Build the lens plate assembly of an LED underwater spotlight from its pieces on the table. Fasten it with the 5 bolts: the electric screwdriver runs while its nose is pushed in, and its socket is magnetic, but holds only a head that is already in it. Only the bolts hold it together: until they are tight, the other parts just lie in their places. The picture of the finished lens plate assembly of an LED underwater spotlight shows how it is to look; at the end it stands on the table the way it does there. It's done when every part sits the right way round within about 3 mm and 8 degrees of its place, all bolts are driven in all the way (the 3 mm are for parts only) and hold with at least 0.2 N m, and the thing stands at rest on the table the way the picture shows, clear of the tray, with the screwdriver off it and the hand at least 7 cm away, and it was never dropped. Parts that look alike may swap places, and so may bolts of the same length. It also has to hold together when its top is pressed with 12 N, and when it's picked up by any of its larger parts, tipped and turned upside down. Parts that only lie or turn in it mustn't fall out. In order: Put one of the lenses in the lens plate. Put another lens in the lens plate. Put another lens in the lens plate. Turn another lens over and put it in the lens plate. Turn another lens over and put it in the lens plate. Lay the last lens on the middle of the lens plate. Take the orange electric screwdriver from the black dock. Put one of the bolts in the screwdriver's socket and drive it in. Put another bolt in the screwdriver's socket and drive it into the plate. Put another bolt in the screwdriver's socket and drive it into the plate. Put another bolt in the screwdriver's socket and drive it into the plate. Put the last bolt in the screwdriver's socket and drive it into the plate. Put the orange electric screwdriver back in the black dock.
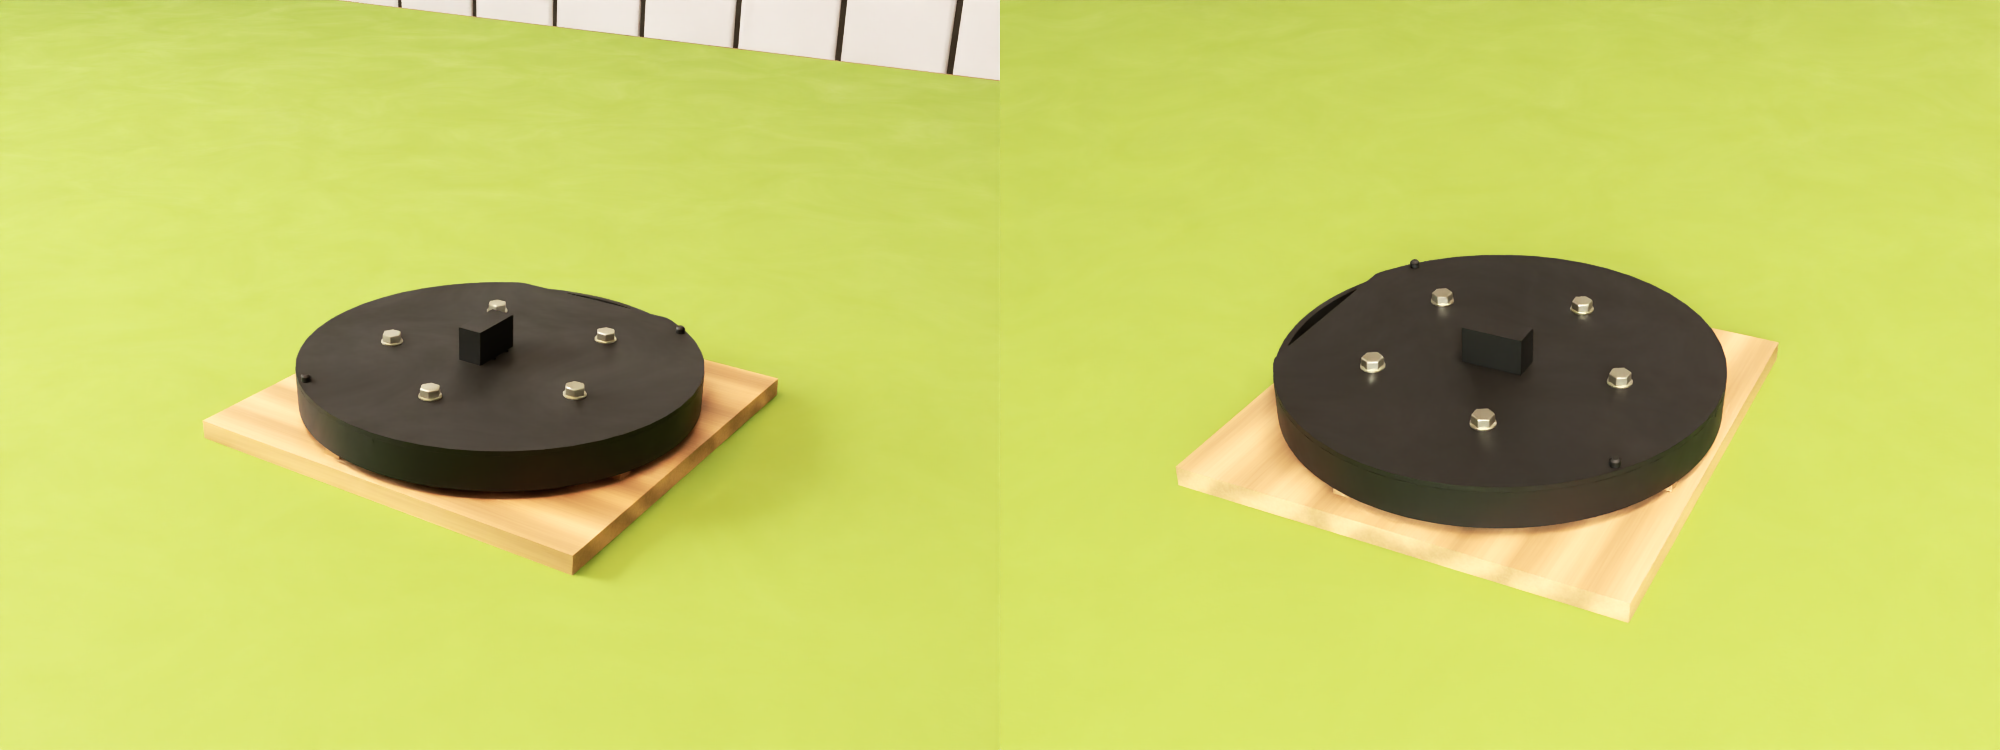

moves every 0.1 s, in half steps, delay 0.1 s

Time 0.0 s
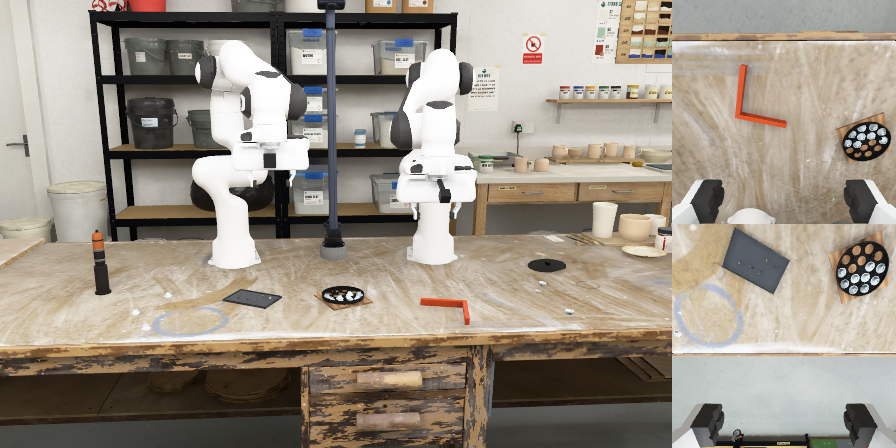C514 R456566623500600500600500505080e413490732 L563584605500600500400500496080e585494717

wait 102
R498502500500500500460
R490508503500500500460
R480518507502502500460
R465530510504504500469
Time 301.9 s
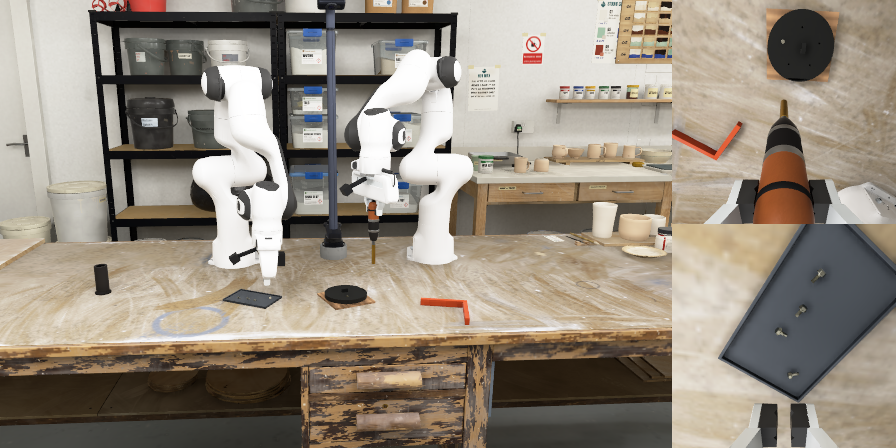C514 R448641642496600498477501597008e424498702 L527590646501600500455501589032e580490742

R486500499502446498500
R486500499502444498500
R486500499502444498500
R488502501502444498500
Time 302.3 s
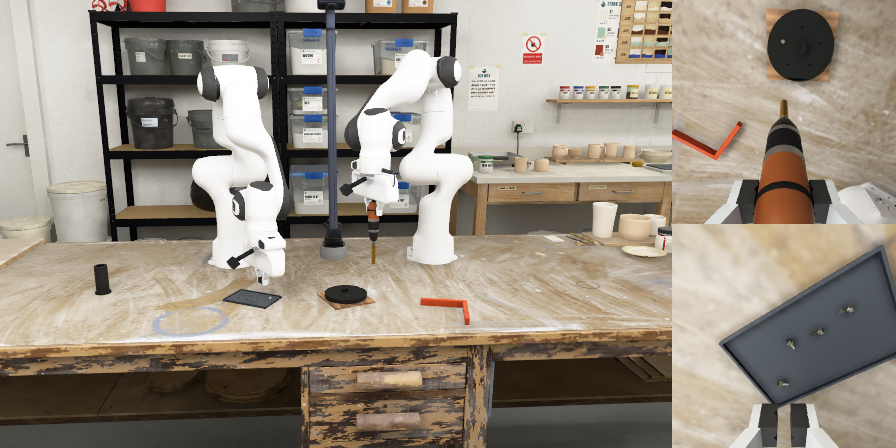C514 R445641642498600498440500580008e421498702 L527590646501600500455501589032e580490742

R486502501502446498500
R486502501502446498500
R486502501500446498500
R488504501500450500500
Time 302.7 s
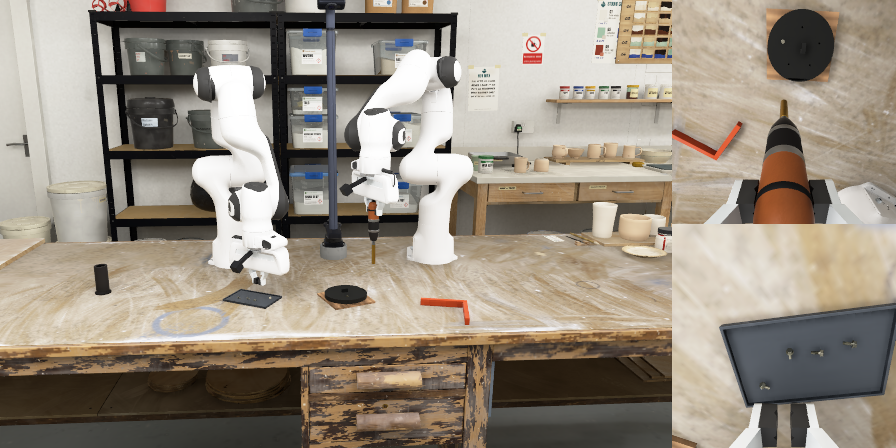C514 R442642642500600499413500550008e418498701 L527590646501600500455501589032e580490742

R490508501502456500500
R492518499502468500500e501510482
R494528500500480500500
R496532500500492500500
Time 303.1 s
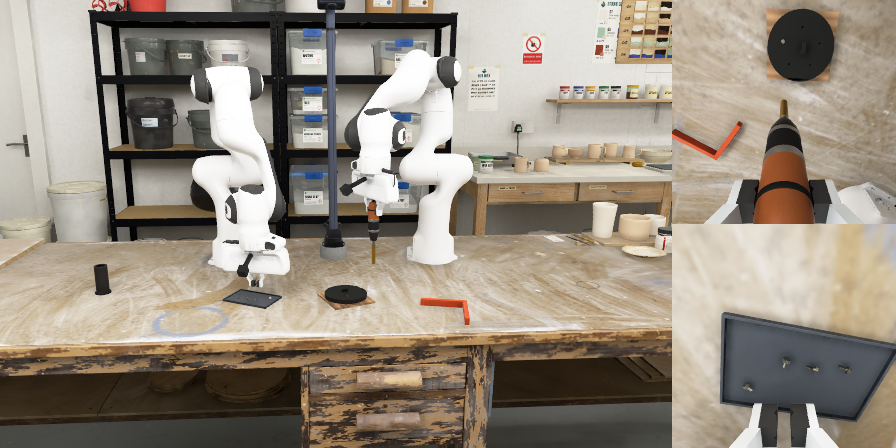C514 R440644642500600500403500523008e417499699 L527590646501600500455501589032e580490742

R498528500500498500500
R500516500
hold
hold
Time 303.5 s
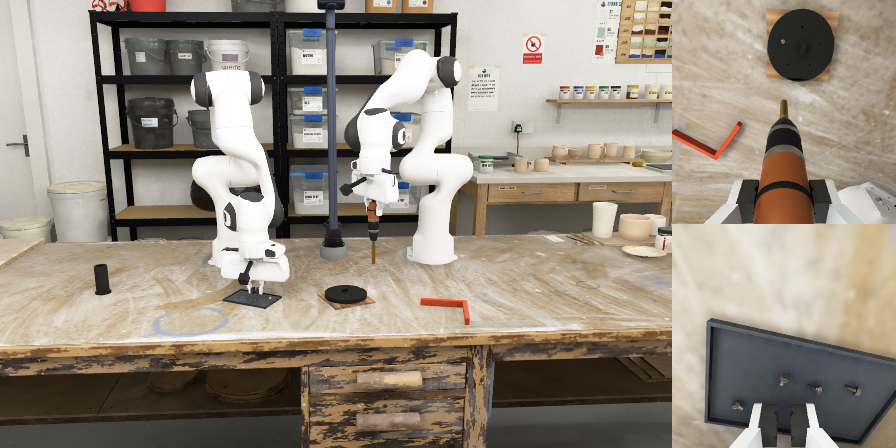C514 R440649642500600499402500520008e418502693 L527590646501600500455501589032e580490742

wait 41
R500500500500502500500
R500498500500508500500
R502494500500516500500
R504490500500528500500
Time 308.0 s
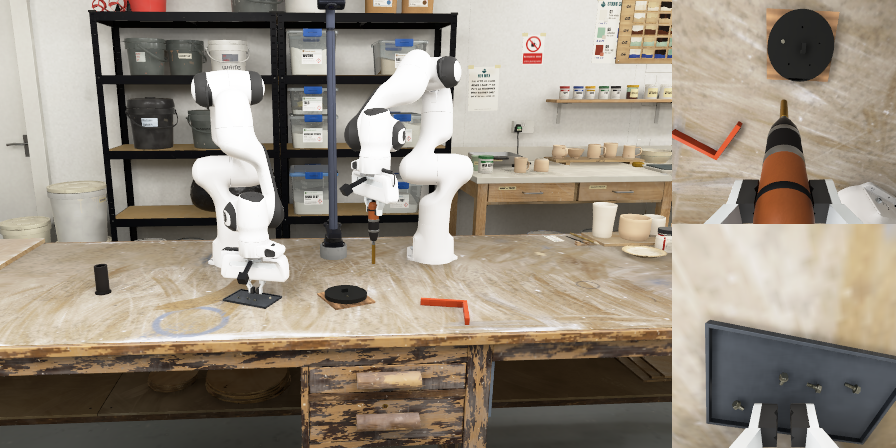C514 R440649642500600499403500525008e418502693 L527590646501600500455501589032e580490742

R506492500500532500500
R504494500500528500500
R502500500500520500500
R502506500500510500500
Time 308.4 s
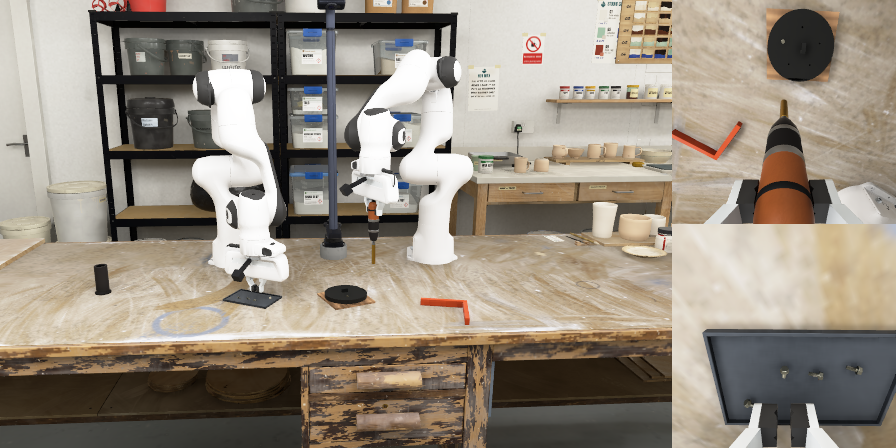C514 R440647642500600499410500544008e419501695 L527590646501600500455501589032e580490742

R502512500
R500508500
hold
hold
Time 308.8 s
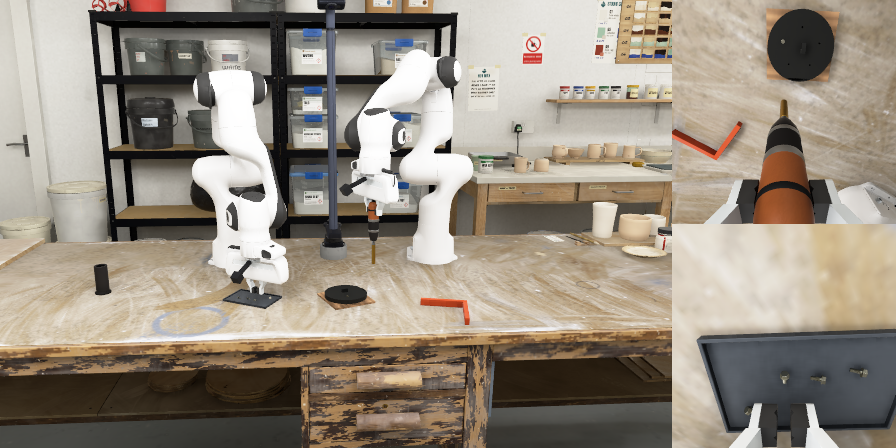C514 R441649642500600499411500546008e420502694 L527590646501600500455501589032e580490742

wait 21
R500504500
R500508500
R500510500
R500508500
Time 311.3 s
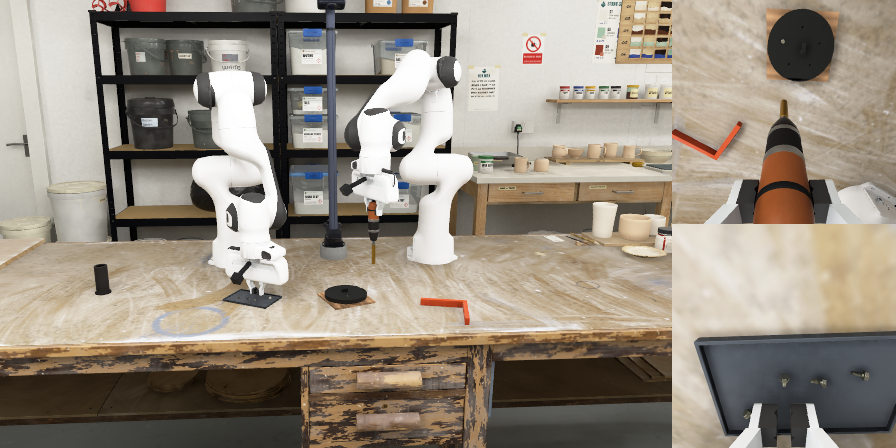C514 R441650642500600499411500546008e420502693 L527590646501600500455501589032e580490742

R500508500
R500510500
R500510502
R500508502
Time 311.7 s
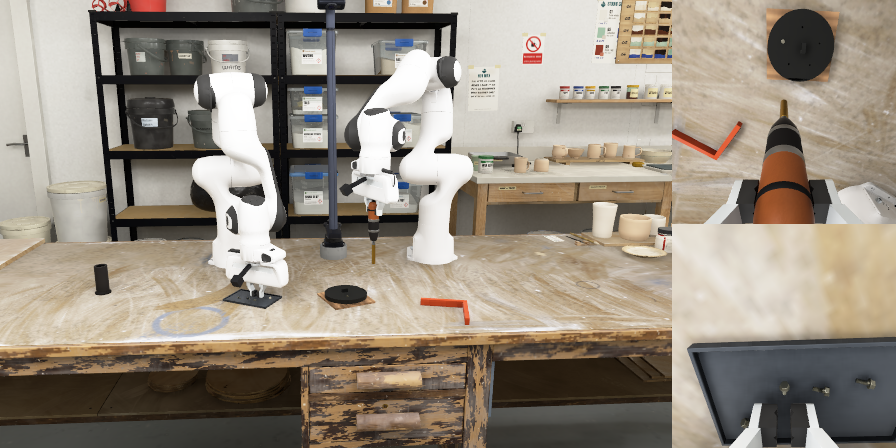C514 R440652642500600500411500546008e420503691 L527590646501600500455501589032e580490742

R500506502
R500504500
R500504500
hold
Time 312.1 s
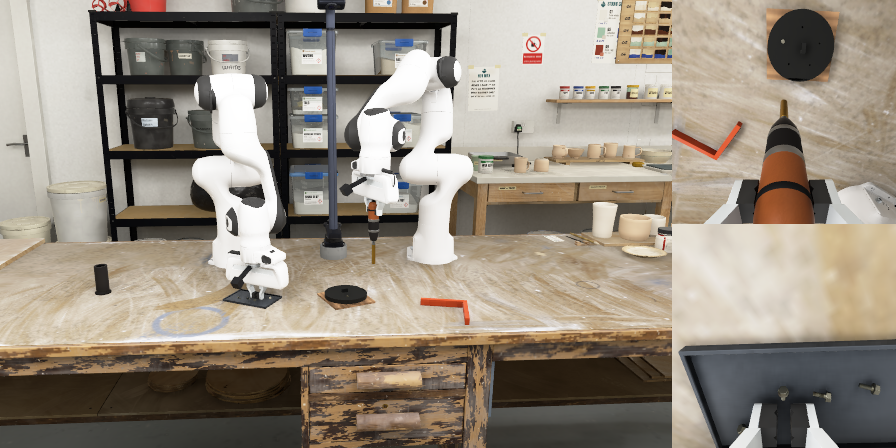C514 R441653643500600499411500546008e421504690 L527590646501600500455501589032e580490742

hold
R500502500
hold
R500504500
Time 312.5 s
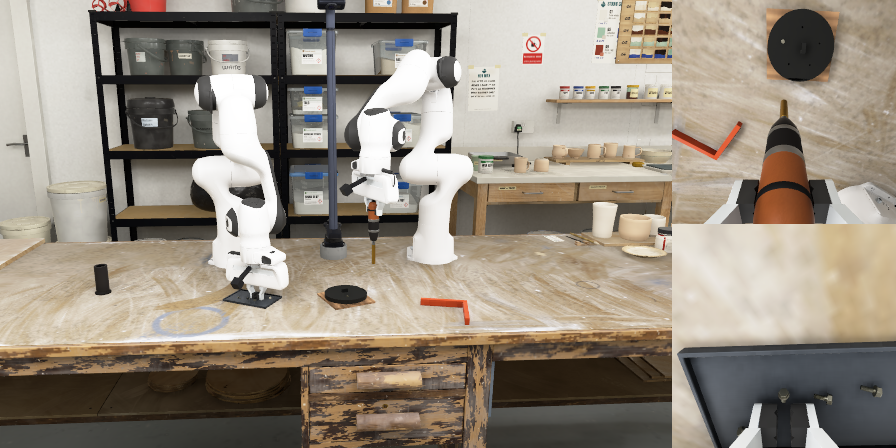C514 R441653643500600499411500546008e421505689 L527590646501600500455501589032e580490742

hold
hold
hold
R500502500
hold
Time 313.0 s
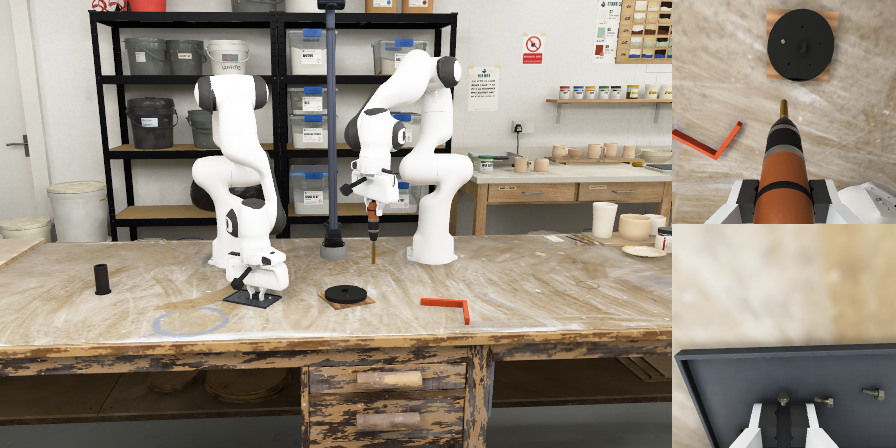C514 R441654643500600499411500546008e421505689 L527590646501600500455501589032e580490742

hold
R502502500
hold
R500504500
R500500500
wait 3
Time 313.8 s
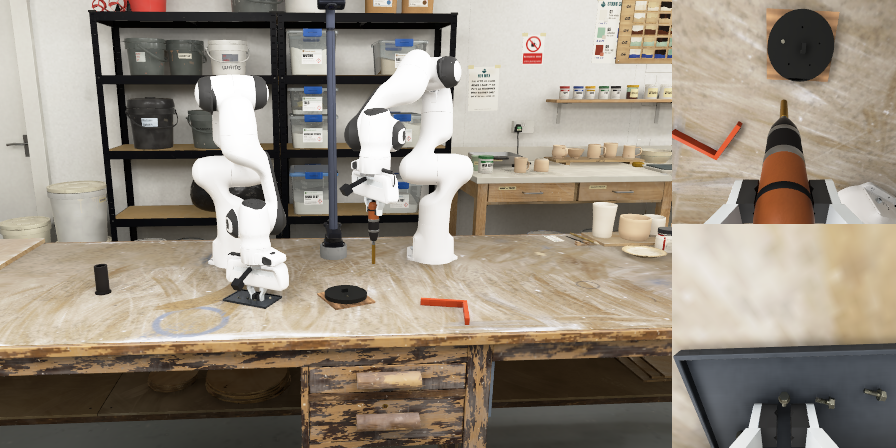C514 R441654643500600499411500546008e421505689 L527590646501600500455501589032e580490742

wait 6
R500500500500500500492
hold
hold
hold
hold
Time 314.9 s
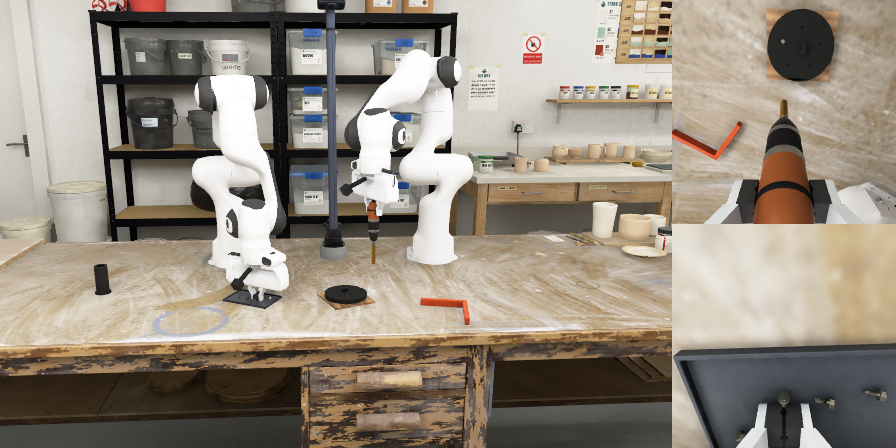C514 R441654643500600499411500546002e421505689 L527590646501600500455501589032e580490742

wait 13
R500496500
R500486500
R500472500500502500500
R500454498500508500500
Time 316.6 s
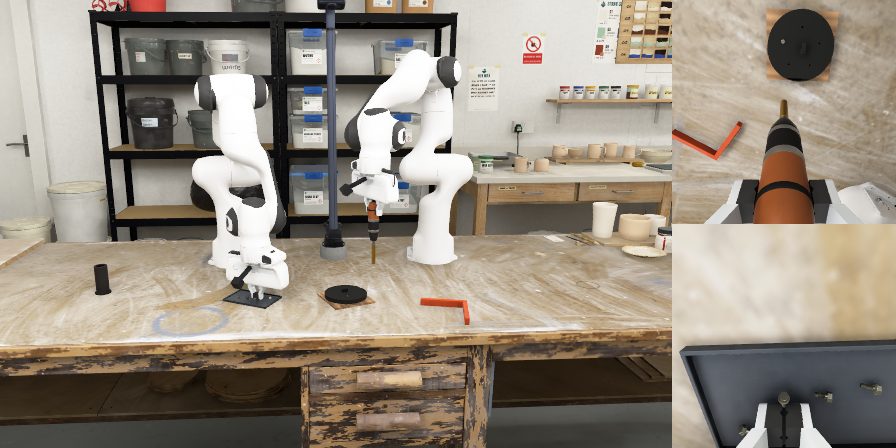C514 R441652643500600499411500546002e421504690 L527590646501600500455500589032e580490742

R500450496500520500500
R504460496500536500500
R508478499500548502500
R510488499500552502500
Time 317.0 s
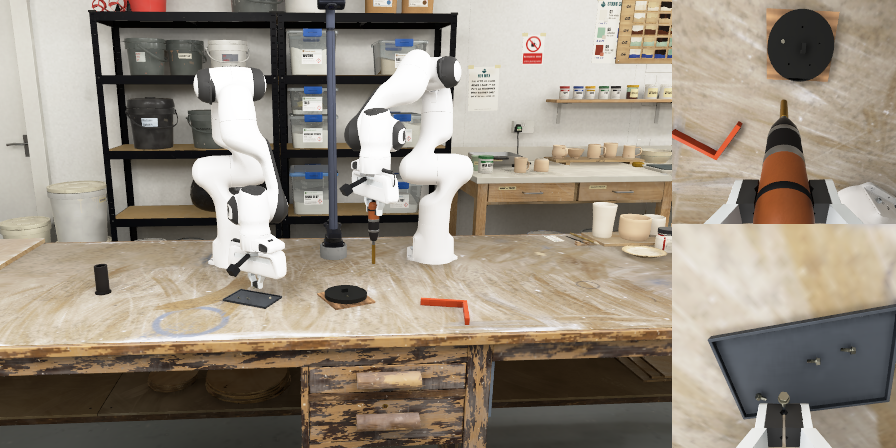C514 R441644642500600499422501563002e419499698 L527590646501600500455500589032e580490742

R508494497498554502500
R508498499498554502500
R508500499498554502500
R510500499498554504500
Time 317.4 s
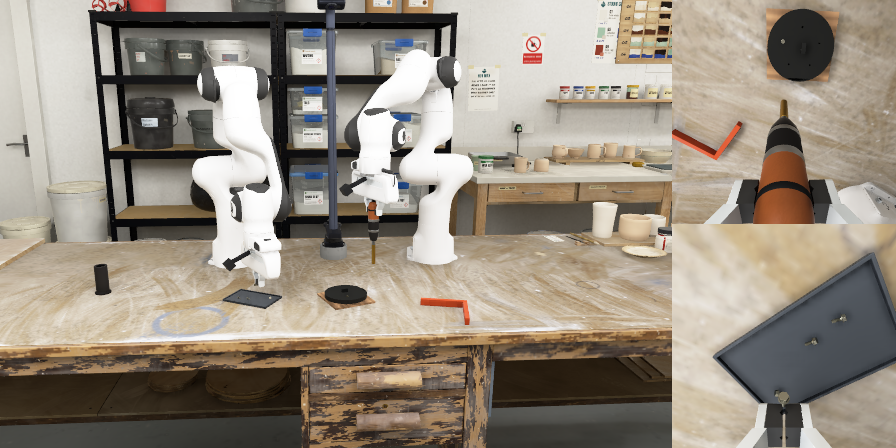C514 R443642642498600499453500588002e421498701 L527590646501600500455501589032e580490742

R510500499500554504500
R510498499500554504500
R508498499500554504500
R510498497500554504500
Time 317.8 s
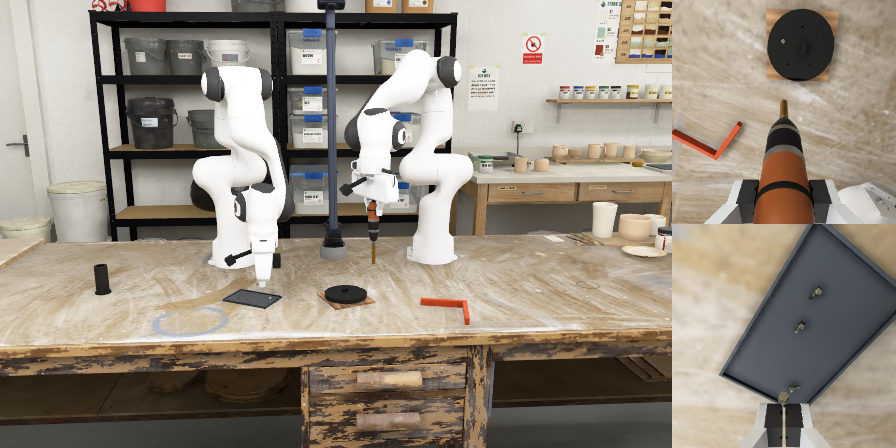C514 R445642642495600499491500600002e424499701 L527590646501600500455501589032e580490742

R510498497500554506500
R510496495500556506500
R510496497502556506500
R510498499504554506500
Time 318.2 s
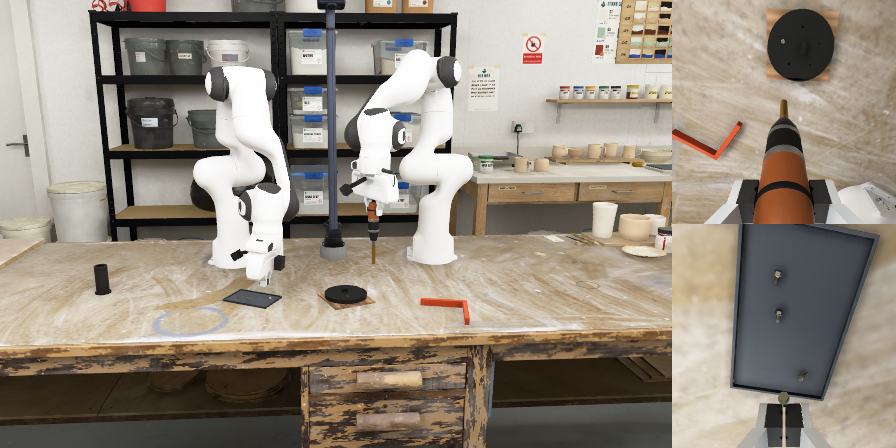C514 R447642641492600502532501595002e427499702 L527590646501600500455501589032e580490742

R512498499504554506500
R512498499504554506500
R512498497506554506500e518506499
R512500499508554507500
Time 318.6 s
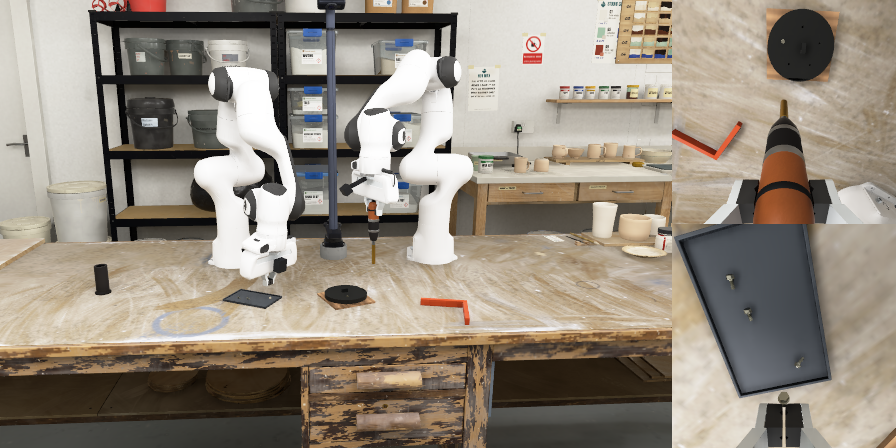C514 R450641641490599509567500575002e429499702 L527590646501600500455501589032e580490742

R512500497508554507500
R512498497508554507500
R514498499510554505500
R514498497512554503500
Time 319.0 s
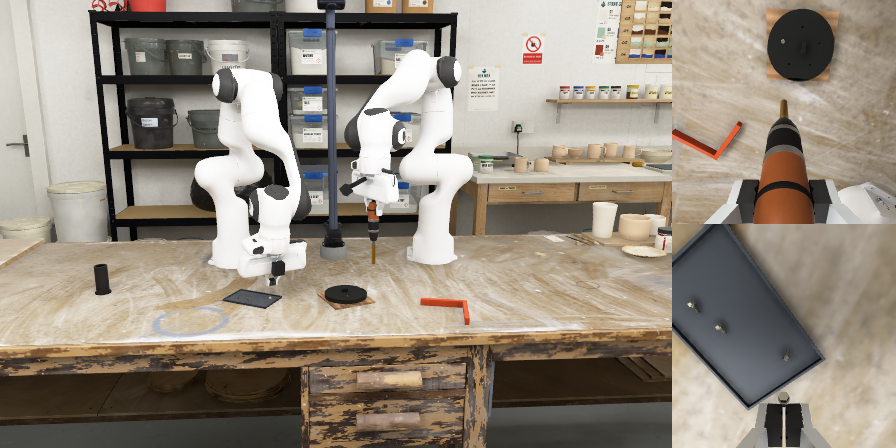C514 R453641640491598518591500542002e432501701 L527590646501600500455501589032e580490742

R514498497514554503500
R514498497514554501500
R516496499516552501500
R516496499516552499500
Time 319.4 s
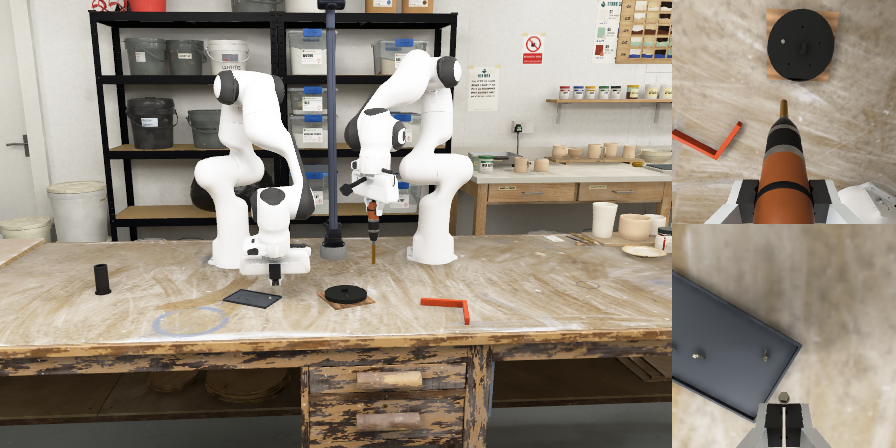C514 R456641640499595530600500503002e434502699 L527590646501600500455501589032e580490742

R518496497518552497500
R518498497520552495500
R518496497521552491500
R518494495521552489500
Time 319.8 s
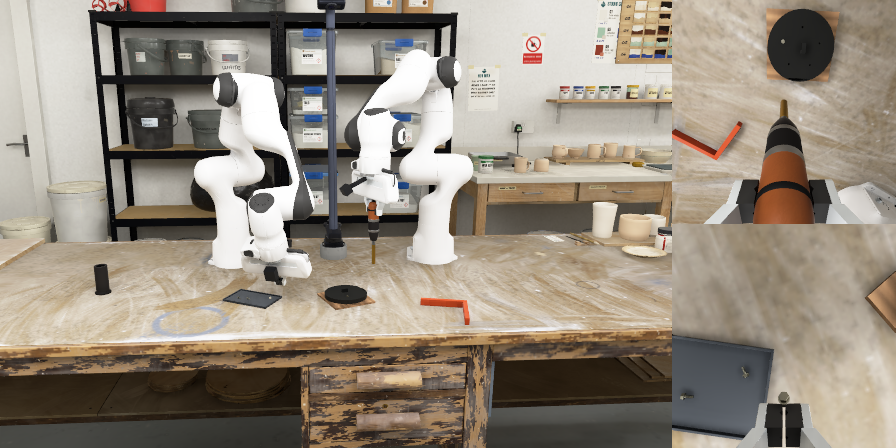C514 R460640639514590540594500466002e434504695 L527590646501600500455501589032e580490742

R518494493521550487500 L496498500
R520494495523548483500 L486500497
R522494495523548479500 L468502494
R526494494524546475500 L448506493
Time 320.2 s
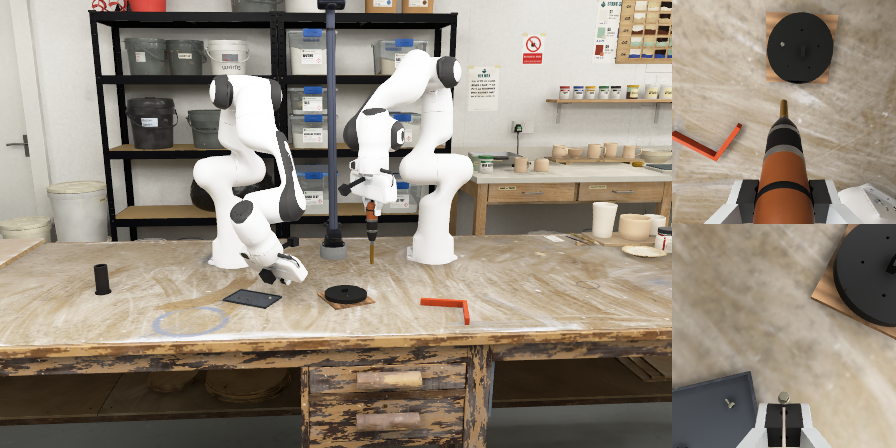C514 R464639638538581544575500434002e432506692 L525590646501600500455501589032e579490742

R526494494524542471500e493514478 L435508490
R527496492524540467500 L429510489
R527496492522536463500 L425510487
R525494490523532457500 L421508485
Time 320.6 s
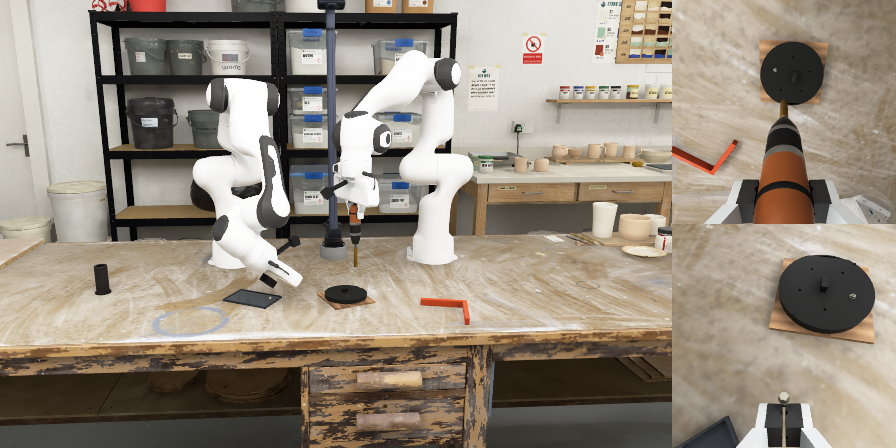C514 R469638636566563541552501415002e430508687 L512592644501600500455501589032e577491732

R527492492521528455500 L423508483
R526492494519522457500 L427508481
R532496500514514463500 L437508484
R538502504510508473500 L457506489
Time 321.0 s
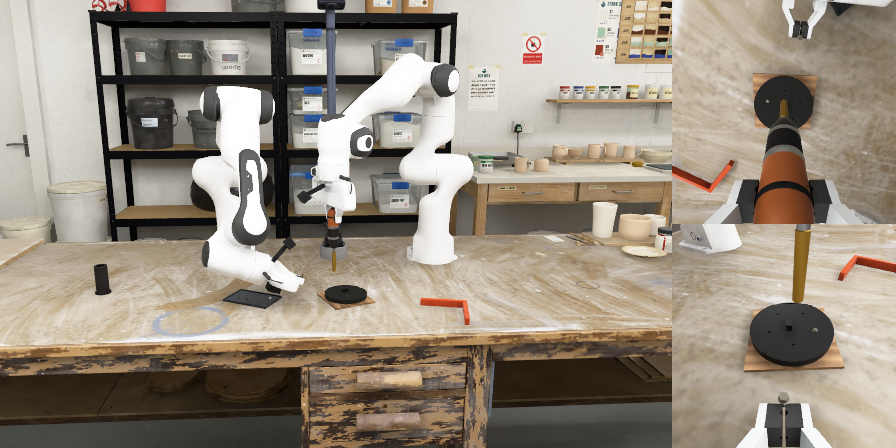C514 R475636635587535534536500407002e427514680 L496594640501600500455501589032e574495719

R545508511505504482500 L476502492
R549510517
R547510519
R537510516
